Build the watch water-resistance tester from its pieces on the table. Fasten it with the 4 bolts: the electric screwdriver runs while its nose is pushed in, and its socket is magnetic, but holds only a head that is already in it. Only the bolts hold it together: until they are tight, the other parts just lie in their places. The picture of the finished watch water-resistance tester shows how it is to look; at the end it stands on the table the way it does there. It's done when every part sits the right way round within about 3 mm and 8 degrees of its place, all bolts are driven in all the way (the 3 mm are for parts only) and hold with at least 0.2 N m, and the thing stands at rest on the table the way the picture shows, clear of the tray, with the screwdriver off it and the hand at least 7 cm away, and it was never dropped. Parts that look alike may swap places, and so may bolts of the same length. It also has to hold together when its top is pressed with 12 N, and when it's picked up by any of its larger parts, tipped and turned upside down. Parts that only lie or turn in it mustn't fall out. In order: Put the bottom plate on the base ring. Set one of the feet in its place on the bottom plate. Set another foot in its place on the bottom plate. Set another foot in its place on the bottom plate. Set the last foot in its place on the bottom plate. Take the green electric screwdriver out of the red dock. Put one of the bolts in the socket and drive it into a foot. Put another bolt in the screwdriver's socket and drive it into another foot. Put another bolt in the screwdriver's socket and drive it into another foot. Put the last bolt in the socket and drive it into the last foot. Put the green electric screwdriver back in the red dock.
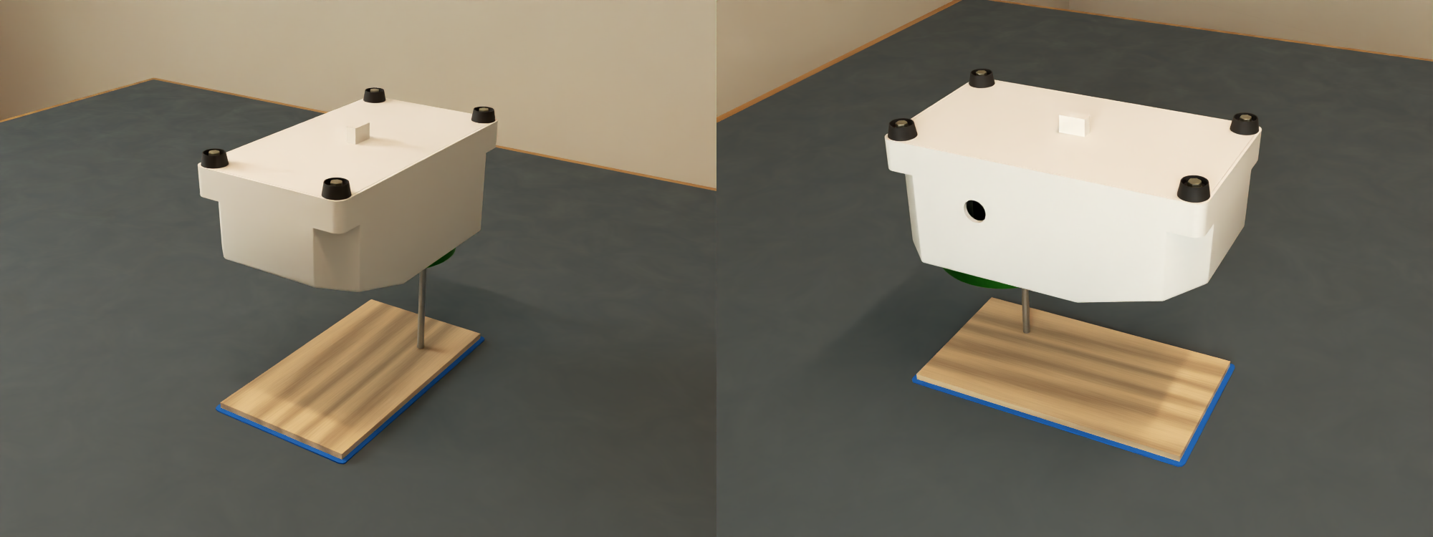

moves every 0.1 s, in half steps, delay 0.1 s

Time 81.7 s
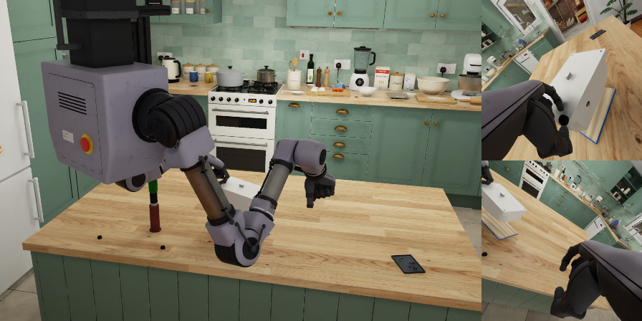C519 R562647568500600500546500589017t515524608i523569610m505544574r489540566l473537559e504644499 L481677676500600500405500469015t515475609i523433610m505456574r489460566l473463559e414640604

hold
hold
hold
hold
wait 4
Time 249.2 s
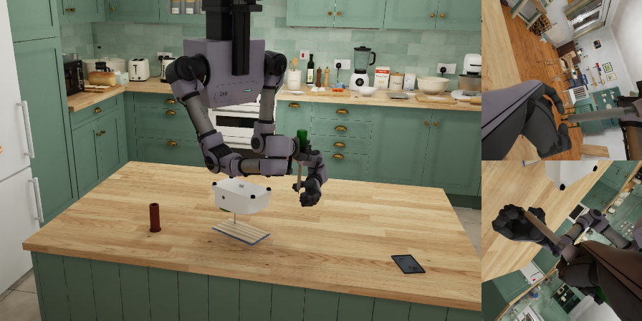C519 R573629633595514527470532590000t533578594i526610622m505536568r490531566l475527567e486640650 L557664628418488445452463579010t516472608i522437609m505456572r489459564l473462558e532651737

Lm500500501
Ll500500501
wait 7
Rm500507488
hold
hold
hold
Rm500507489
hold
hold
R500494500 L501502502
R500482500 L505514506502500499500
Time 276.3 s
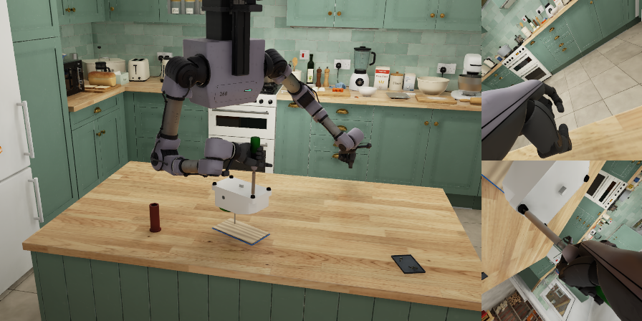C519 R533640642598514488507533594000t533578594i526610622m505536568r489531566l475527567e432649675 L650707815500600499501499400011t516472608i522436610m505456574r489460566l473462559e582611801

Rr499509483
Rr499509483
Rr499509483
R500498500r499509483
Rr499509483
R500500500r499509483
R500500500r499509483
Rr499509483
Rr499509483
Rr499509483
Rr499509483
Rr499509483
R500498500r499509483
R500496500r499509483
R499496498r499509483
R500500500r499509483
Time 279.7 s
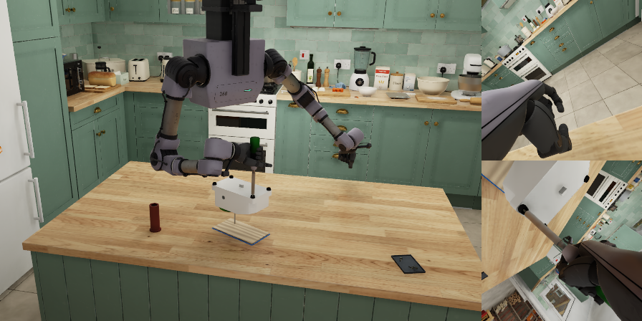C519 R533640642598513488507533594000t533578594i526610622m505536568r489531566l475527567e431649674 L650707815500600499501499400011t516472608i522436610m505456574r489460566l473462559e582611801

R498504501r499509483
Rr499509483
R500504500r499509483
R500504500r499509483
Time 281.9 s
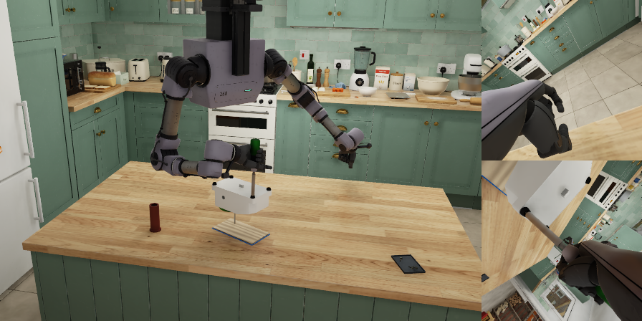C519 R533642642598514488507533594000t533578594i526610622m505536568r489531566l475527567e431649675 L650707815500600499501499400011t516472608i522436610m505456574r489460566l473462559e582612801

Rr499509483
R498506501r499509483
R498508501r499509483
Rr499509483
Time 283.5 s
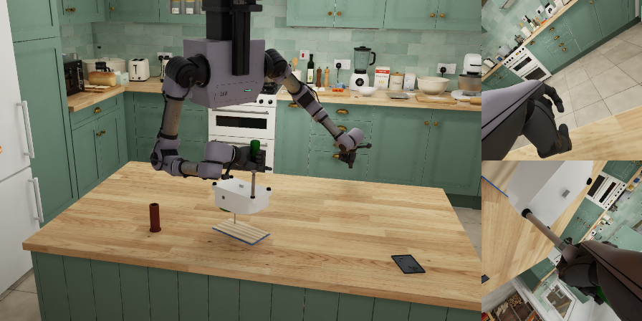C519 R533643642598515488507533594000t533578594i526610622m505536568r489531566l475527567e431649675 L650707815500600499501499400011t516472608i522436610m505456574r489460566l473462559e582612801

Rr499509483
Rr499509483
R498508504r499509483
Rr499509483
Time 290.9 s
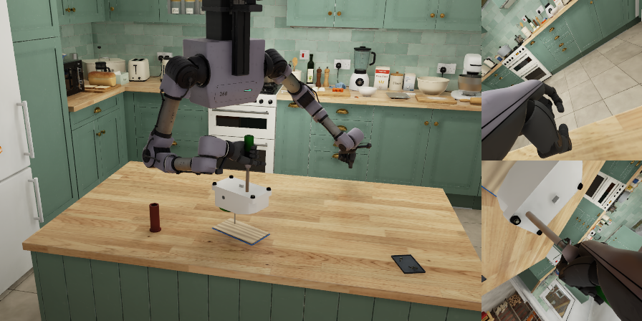C519 R528640645598514488507533594000t533578594i526610622m505536568r489531566l475527567e424647676 L650707815500600499501499400011t516472608i522436610m505456574r489460566l473462559e582611801

Rl498510477
Rl498510477
Rl498510477
Rm501507490l498510477
Rl498510477
R502492499501500502500l498510477
R505476496l498510477
R516462482501498502500m501507491l498510477
R539456459500492500500l498510477
R557454440500488500500l498510477
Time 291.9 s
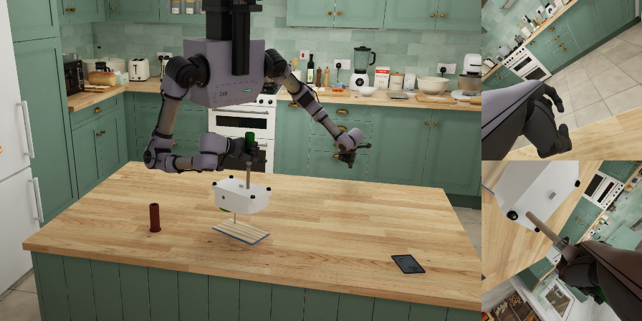C519 R529635644598514488506532594000t533578594i526610622m505536568r489531566l475527567e426647672 L649707815500600500501500400011t516472608i522436610m505456574r489460566l473462559e582611801

R565450434500486500500l498510477
R566452435501486502500r499509485l498510477
R568458434501486502500l498510477
R569472433500486503500l498510477
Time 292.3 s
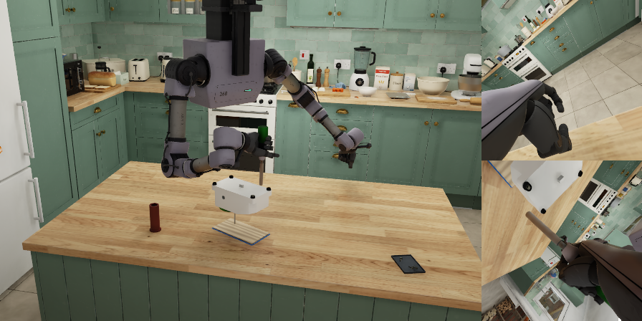C519 R543625629599514499496532595000t533578594i526610622m505536568r490531566l475527567e454648651 L650707815500600500501500400011t516472608i522436610m505456574r489460566l473462559e582612801

R569492433498486501500m501508491l498510477
R571512431500486500500l498510477
R568526431501486502500l498510477
R568532431500486503500l498510477
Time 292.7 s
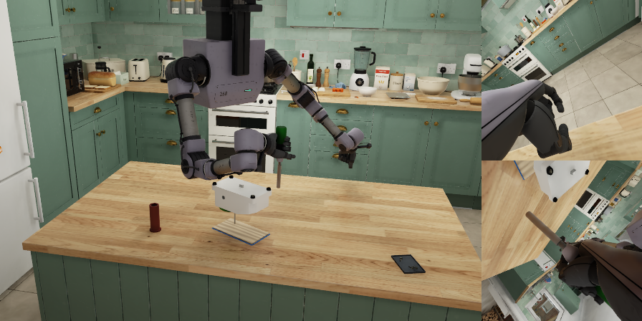C519 R556624617599513509487532594000t533578594i526610622m505536568r490531565l475527567e467643641 L650707815500600500501500400011t516472608i522436610m505456574r489460566l473462559e582612801

R565532431498488501500l498510477
R555530441498490501500l498510477
R539524456500494503500l498510477
R523516474500498503500l498510477
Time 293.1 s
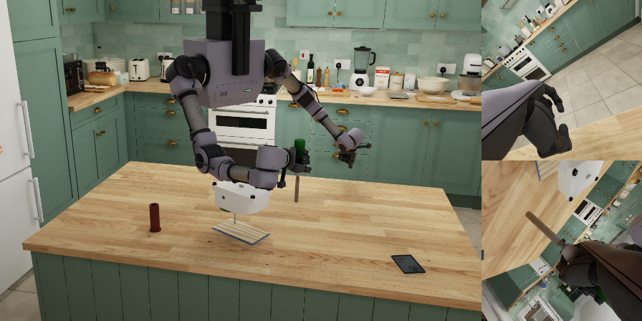C519 R570630604597513520477532592000t533578594i526610622m505536568r490531565l475527567e481632629 L650707815500600500501500400011t516472608i522436610m505456574r489460566l473462559e582612801

R509508488l498510477
R502502496r499510486l498510477
Rr499510486l498510477
R499500498498500501500l498510477
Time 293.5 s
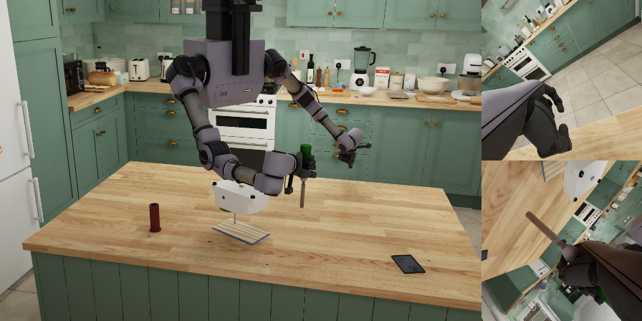C519 R573632600597514521476532592000t533578594i526610622m505536568r489531565l475527567e484628626 L650707815500600499501499400011t516472608i522436610m505456574r489460566l473462559e582612801

Rl498510477
R500500500l498510477
Rl498510477
Rl498510477 B502497496
Rl498510477 B509489484
Rl498510477 B518477468
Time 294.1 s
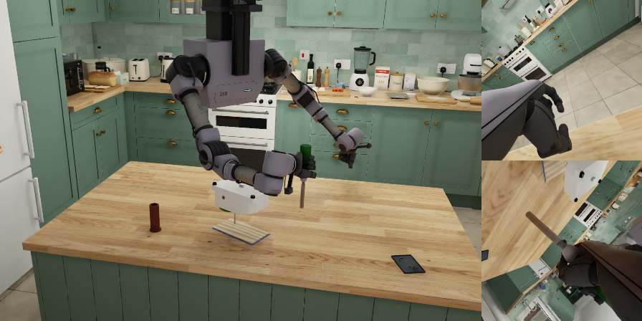C519 R572632600597514521476532592000t533578594i526610622m505536568r489531565l475527567e483628626 L650707814500600500501500400011t516472608i522436610m505456574r489460566l473462559e582611800

Rl498510477 B527466452
Rl498510477 B533457440
Rl498510477 B536453434
Rl498510477 B536453434
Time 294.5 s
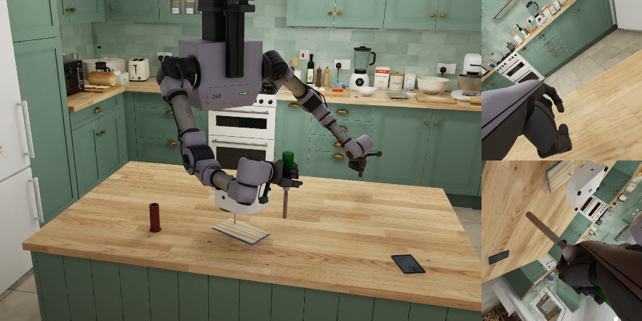C519 R552632574599514508488532594000t533578594i526610622m505536568r489531565l475527567e467629612 L657707777500600499488499401011t516472608i522436610m505456574r489460566l473462559e588611772

Rl498510477 B534455438
Rl498510477 B529461446
Rl498510477 B521472461
Rl498510477 B512484477
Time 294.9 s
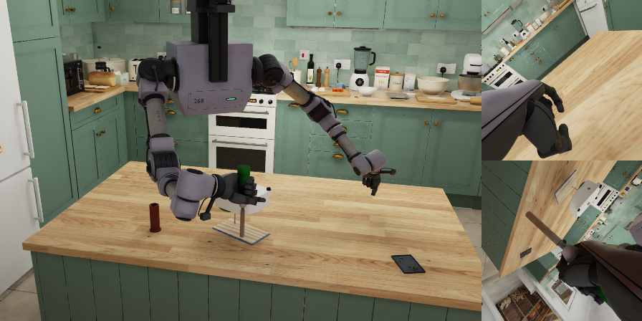C519 R518632542599514490505532595000t533578594i526610622m505536568r489531565l475527567e442628595 L658707722500600499471499404011t516472608i522436610m505456574r489460566l473462559e590612730

Rl498510477 B507495489
Rl498510477 B512499486
Rl498510477 B526496471
Rl498510477 B541491454
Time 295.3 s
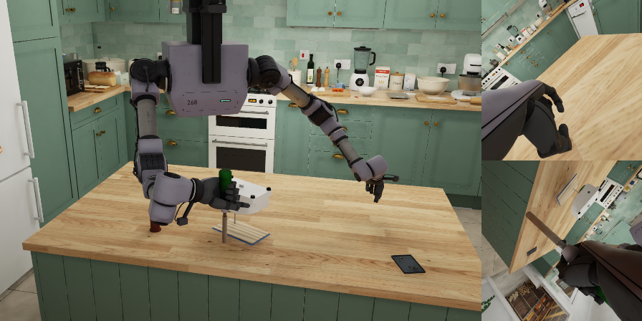C519 R509633535598514485510532594000t533578594i526610622m505536568r489531565l475527567e435628590 L658707708500600500466500406011t516472608i522436610m505456574r489460566l473462559e590612718

Rl498510477 B553488440
Rl498510477 B557487435
Rr499510487l498510477 B558486433
Rl498510477 B555487437
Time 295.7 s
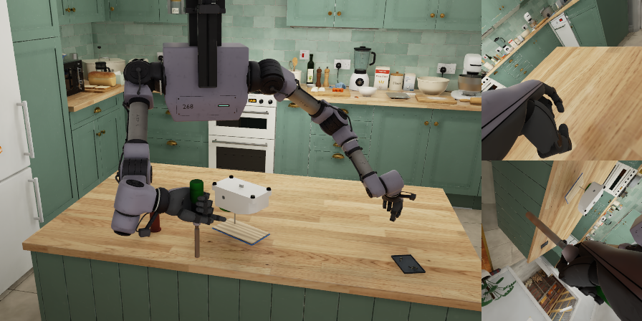C519 R487632510594514470525532591000t533578594i526610622m505536568r489531565l475527567e423628577 L662707656500600500451499413011t516472608i522436610m505456574r489460566l473462559e597611678

Rl498510477 B548489445
Rl498510477 B535492460
Rl498510477 B521495475
Rl498510477
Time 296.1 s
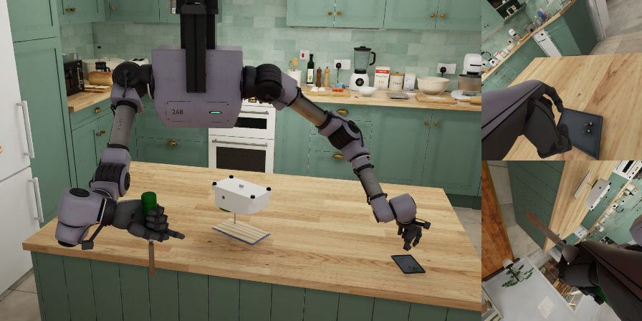C519 R461632488588514455539532586000t533578594i526610622m505536568r489531566l475527567e409628565 L657707604500600500438499422011t516472608i522436610m505456574r489460566l473462559e597612637

Rl498510477
Rl498510477
Rl498510477
Rl498510477
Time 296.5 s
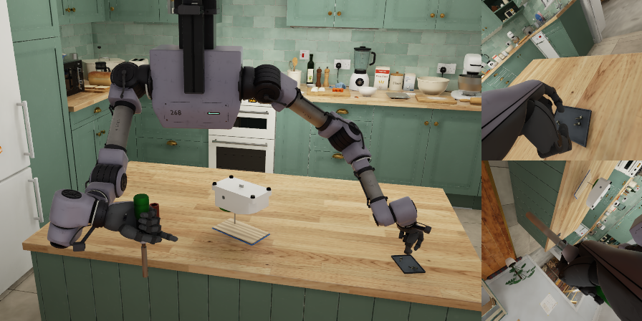C519 R459632488588514454541532586000t533578594i526610622m505536568r489531566l475527567e408628565 L657707602500600500436500423011t516472608i522436610m505456574r489460566l473462559e596612634

Rl498510477
Rl498510477
Rl498510477
Rl498510477
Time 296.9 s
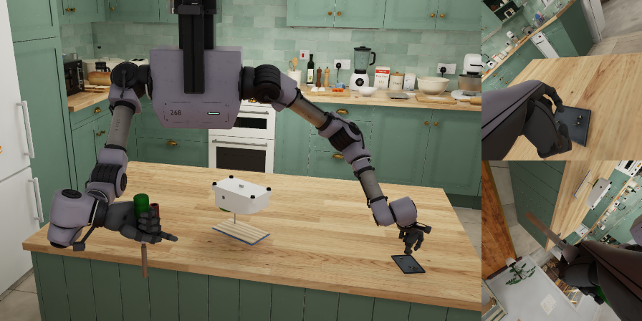C519 R459632487587514454541532586000t533578594i526610622m505536568r489531566l475527567e408628565 L657707601500600500436500423011t516472608i522436610m505456574r489460566l473462559e596611634

Rr499509486l498510477
Rl498510477
Rl498510477
Rl498510477
Rl498510477 L496504508t500497500i500503500
Rl498510477 L490510520500498500500t500497499i500502499
Rl498510477 L489524524t500495498i499505498m500500497r500499498l500500498
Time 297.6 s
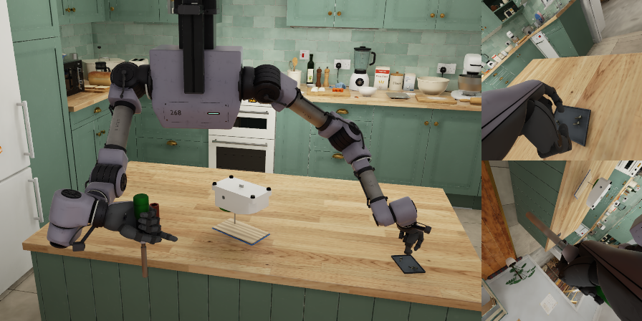C519 R459632487587514453541532586000t533578594i526610622m505536568r489531565l475527567e408628564 L656707601500600500436500423010t516471608i522436610m505456574r489460566l473462559e596611634

Rl498510477 L492540516t501494497i500506497r500500497
Rl498510477 L494548505m500500497r500500497l500500497
Rl498510477 L496544498t500496499i500503499m500500497r500500497
Rm501507490l498510477 L499532498t499504503i500496503m500500503r500500503l500500502
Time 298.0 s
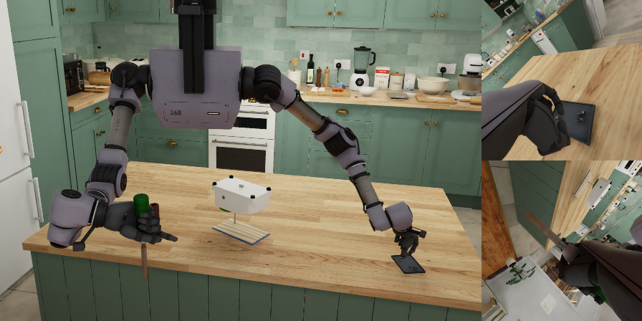C519 R459632487587514453541532586000t533578594i526610622m505536568r489531565l475527567e408628565 L655714605499600500437499422001t516465606i522443607m505456571r489460563l473462557e592618634

Rl498510477 L500516500m500500504
Rl498510477
Rl498510477
hold
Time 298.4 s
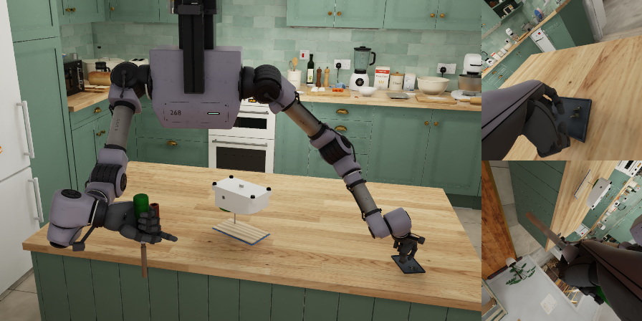C519 R459632487587514453541532586000t533578594i526610622m505536568r489531565l475527567e408628565 L655719605499600500437499422006t515469609i522439610m505456574r489460566l473462559e588623631

hold
hold
Rm501507491
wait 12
Rm501508492 L502502499500498500500
L503504498
L503506495500498500500
L505508496500496500500
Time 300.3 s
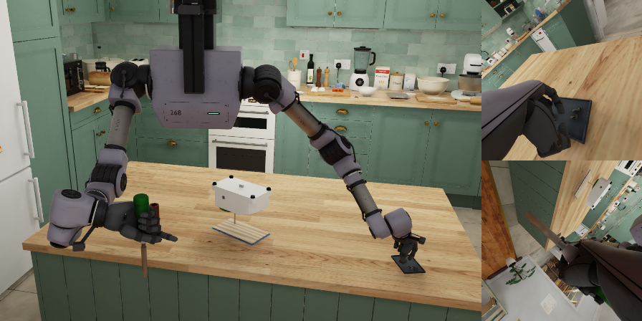C519 R459632487587514453541532586000t533578594i526610622m505537568r489531565l475527567e408628565 L655719605500600500438499422006t515469609i522439610m505456574r489460566l473462559e588623630

L505510496
L505510496500496500500
L505510496
Rm501507490 L506510495500496500500
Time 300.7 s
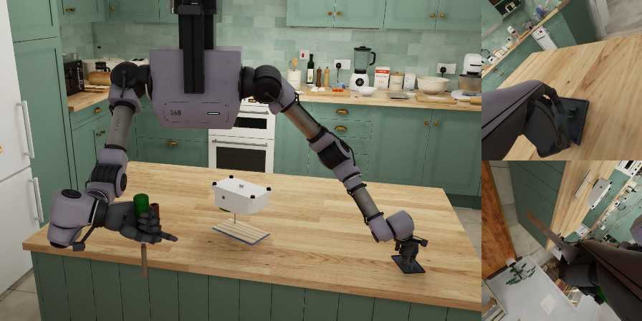C519 R459632487587514453541532586000t533578594i526610622m505537569r489531565l475527567e408628565 L656721604499600500440499420006t515469609i522439610m505456574r489460566l473462559e586626624

L505510496
L502510496
Rm501507490 L500510500
Rm501507491 L500510500
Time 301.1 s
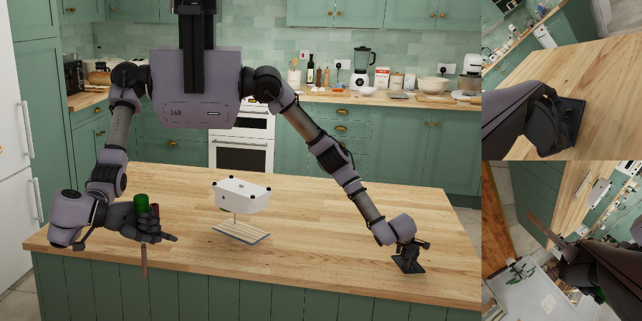C519 R459632487587514453541532586000t533578594i526610622m505536568r489531565l475527567e408628565 L657723603499600500441499419006t515469609i522439610m505456574r489460566l473462559e584628620

Rm501507491 L500510500
Rm501507491 L499510498
Rm501507491 L500500500
Rm501507491r500509485 Li500499501
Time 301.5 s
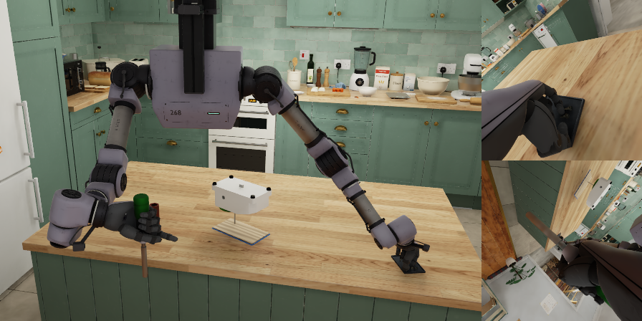C519 R459632487587514453541532586000t533578594i526610622m505536568r489531565l475527567e408628565 L657725603500600500441500419006t515469609i522440609m505456574r489460566l473462559e583629617

Rm501507491 Li500499501
Rm501507491
Rm501507491
Rm501507491
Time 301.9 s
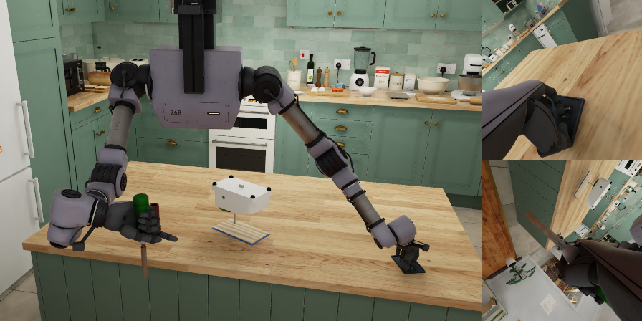C519 R459632487587514453541532586000t533578594i526610622m505536568r489531565l475527567e408628564 L657724603499600500441499419006t515469609i522438610m505456574r489460566l473462559e583629617

Rm501507491
Rm501507491 Lt500498500i500502500
Rm501507491 Lt500495500i499505500
Rm501507491r499510486 Lt500495500i499506500
Rr499510486 Lt500496500i499506500
Lt500497500i499506500
Lt500497499i499506499
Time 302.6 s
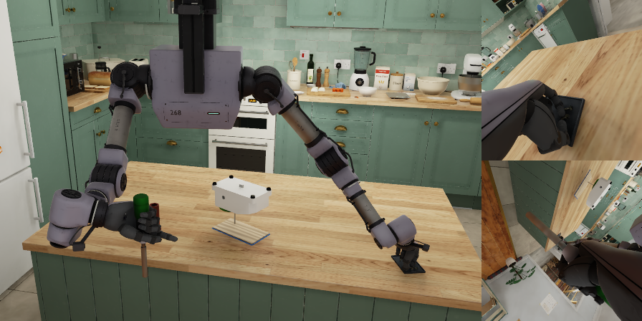C519 R459632487587514453541532586000t533578594i526610622m505536568r489531565l475527567e408628564 L657724603499600500441499419000t515464609i522444610m505456574r489460566l473462559e583629618

Rl498510478 L499500498t500497499
Lt500496500
Lt500500499
Lt501498498i500504497m500500499r500500499l500500499
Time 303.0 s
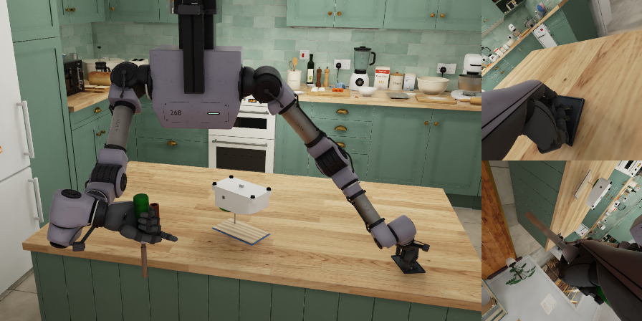C519 R459632487587514453541532586000t533578594i526610622m505536568r489531565l475527567e408628564 L657724603499600500441499419000t515462609i521449610m505456574r489460566l473462559e583629618

Lt501495497i499506496m500500497r500500497l500500497
Lt501494497
Li500505497m500500497r500500497
Lt501495498m500500497r500500497l500500498
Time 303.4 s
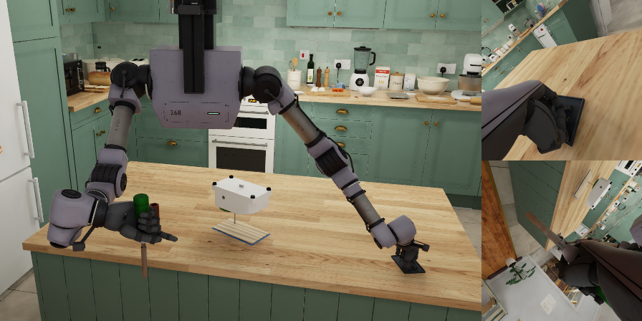C519 R459632487587514453541532586000t533578594i526610622m505536568r489531565l475527567e408628564 L657724603499600500441499419000t515461607i521451608m505456572r489460564l473462557e583629618

Lm500500497l500500498
Lm500500497r500500497l500500498
Li500504498
Rm501508492r499510487 Lt501500500i500498500m500500502r500500501l500500501
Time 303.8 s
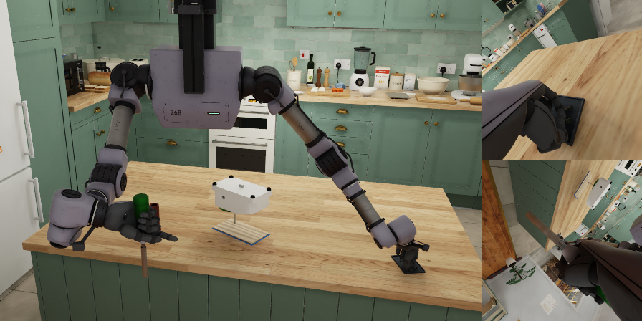C519 R459632487587514453541532586000t533578594i526610622m505536568r489531565l475527567e408628564 L657724603499600500441499419000t515460607i521451608m505456568r489460560l473462555e583629618

Lt501506501i501490501m500500505r500500505l500500504
Lt500508501i501487501m500500506r500501506l500500505
Lt500507501i501490501r500500505
Lm500500502
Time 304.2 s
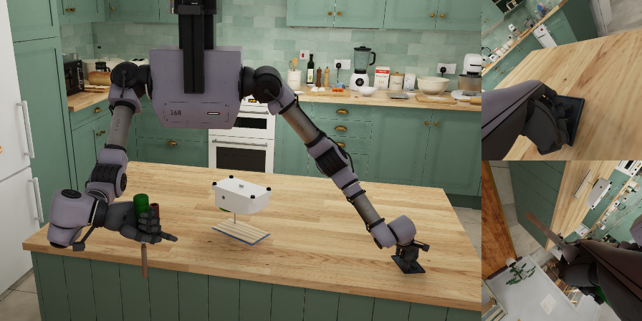C519 R459632487587514453541532586000t533578594i526610622m505537568r489531565l475527567e408628564 L657724603499600500441499419000t516465608i522443609m505456572r489460564l473462558e583629618

Rm501507491 Lm500500501
Rm501507491
Rm501507491
Rm501507491
Rm501507491
Rm501507491
Rm501507491
Rm501507491
Rm501507491
Rm501507491r500509486
Rm501507491
Rm501507491
Rm501507491
Rm501507491
Rm501507491
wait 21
Rl498510477
Rl498510477
Rl498510477
hold
hold
hold
Rm501508492
hold
hold
hold
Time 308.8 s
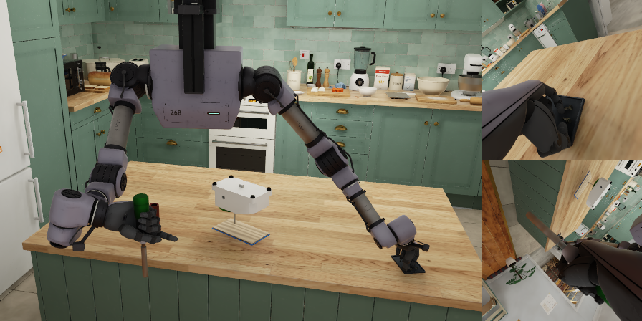C519 R459632487587514453541532586000t533578594i526610622m505536568r489531565l475527567e408628564 L657724603499600500441499419006t515469609i522438609m505456574r489460566l473462559e583629618

Rm501507491
Rm501507491
Rm501507491
Rm501507491
Rm501507491
Rm501507491
Rm501507491
Rm501507491
Rm501507491
hold
Rr500509486
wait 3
Rl498510478
L500490500
L500476500t500499500
L501466502502506499500t500496500i500504500
Rr500509486 L500464503500516500500t500497499i500502499r500500499
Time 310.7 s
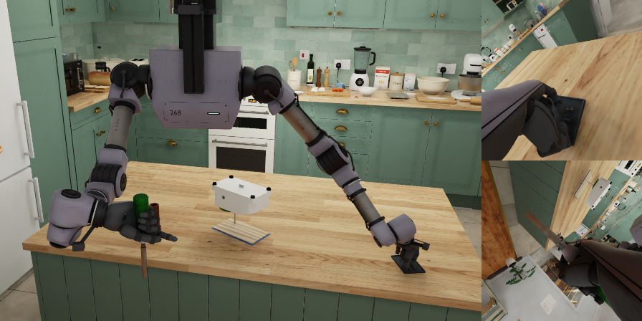C519 R459632487587514454541532586000t533578594i526610622m505536568r489531565l475527567e408628564 L657722603500600500441499419006t515469609i522438609m505456574r489460566l473462559e585627621

Rr500509486 L498466504500526500500t501495498i500504498m500500498r500500498l500500499
Rr500509486 L499470506500530500500t501493497i500505497m500500497r500500497l500500497
Rr500509486 L498470504498534501500m500500497r500500497
Rr500509486 L498468504498534501500m500500497r500500497
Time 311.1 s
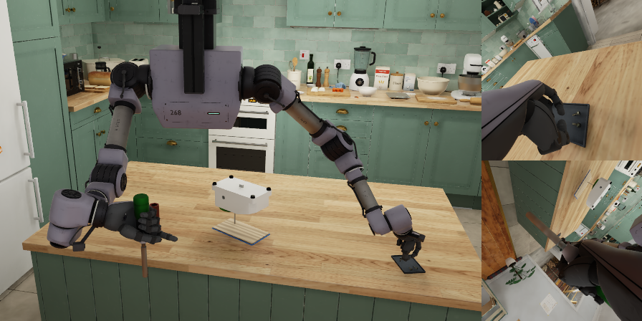C519 R459632487588514454540532586000t533578594i526610622m505536568r489531565l475527567e408628564 L657715604501600500429501430000t516463607i522443608m505456572r489460564l473462558e591619634

Rr500509486 L497476505500530500500t500498500i500502500m500500497r500500497l500500498
Rr500509486 L496492501500522500500t499505503i500497503m500500504r500500504l500500503
Rr500509486 L497512500498514501500
Rm501508492r500509486 L500528500498508501500m500500504r500500504
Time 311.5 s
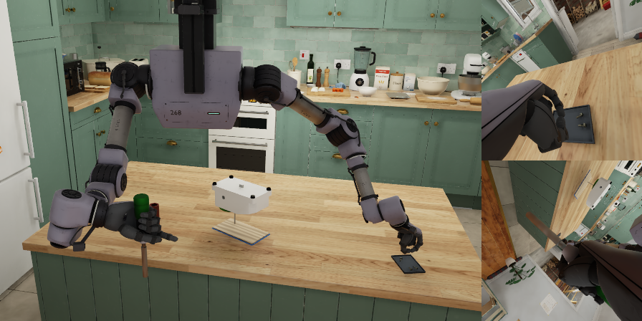C519 R459632487588514454541532586000t533578594i526610622m505536568r489531565l475527567e408628564 L656710605501600500416501446000t516460606i522446607m505456570r489460562l473462556e595610642

Rm501508492r500509486 L500536500
Rr500509486 L499536498
Rr500509486 L498524501
Rm501507491r500509486 L498512501
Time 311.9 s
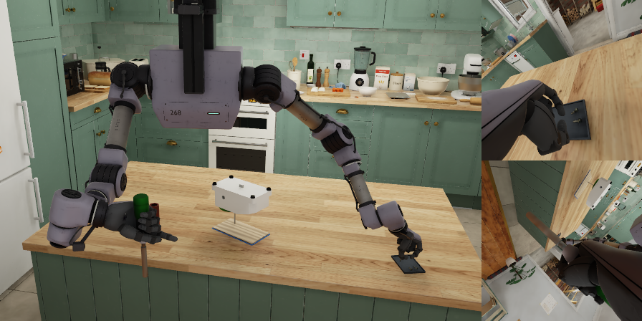C519 R459632487587514453541532586000t533578594i526610622m505537568r489531565l475527567e408628565 L656717605500600500414500449000t515464609i522443609m505456574r489460566l473462559e590617640

Rm501507491r500509486
Rm501507491r500509486
Rm501507491r500509486
Rm501507491r500509486
Rm501507491r500509486
Rr500509486
Rr500509486
Rr500509486
Rr500509486
Rr500509486
Rr500509486
Rr500509486
Rr500509486 L502502499
Rr500509486 L502506496500502500500
